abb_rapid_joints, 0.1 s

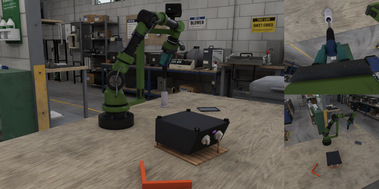R joints -45 26 51 82 -24 95 -114, -25 433 272, -41 1 -91, -4 -100 0, 34. Camera 821 -805 378, -62 76 -20, 77 64 0
MoveAbsJ [-45.3,25.5,51.1,81.9,-24.2,95.0,-114.1], vmax, fine, tool0;
g_MoveTo 34.1;

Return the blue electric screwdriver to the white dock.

MoveAbsJ [-45.4,25.9,51.0,82.8,-23.7,93.4,-113.6], vmax, fine, tool0;
g_MoveTo 0.9;
